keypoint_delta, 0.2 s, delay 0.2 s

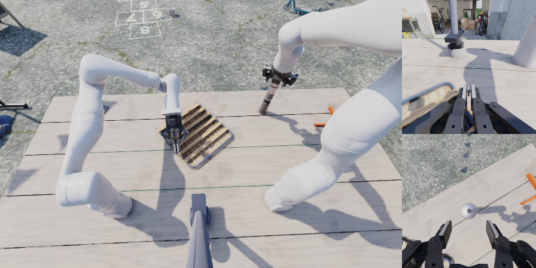R 334 558 618, 20 91 37, 88 0 -47, 63. L -112 730 379, 12 39 -91, -99 1 -13, 6. Camera 811, 0 85 52, 100 0 0

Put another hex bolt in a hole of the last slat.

R500500500 L537526477503495499494495498
